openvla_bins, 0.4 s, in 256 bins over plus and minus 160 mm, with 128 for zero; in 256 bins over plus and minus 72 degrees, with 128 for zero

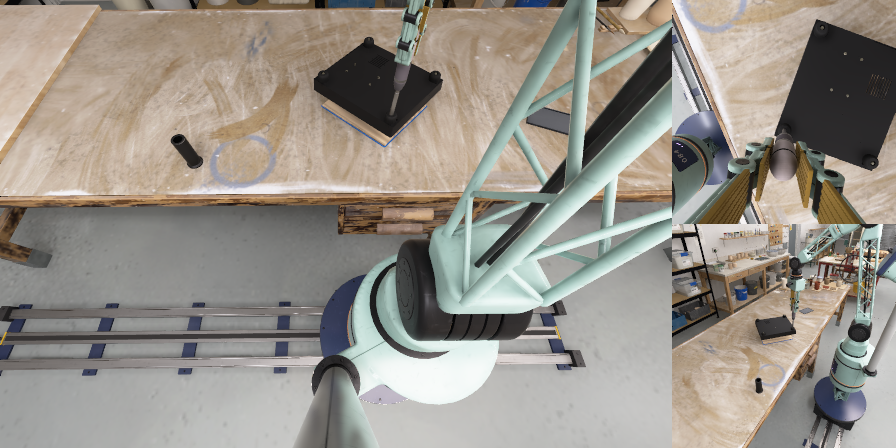R 156 -382 564, -2 42 91, 49 -78 38, 30. Base. Head -26 65. Camera 653, 0 -42 -91

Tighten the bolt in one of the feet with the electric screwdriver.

128 128 129 128 128 128 0 128 128 128 128 128
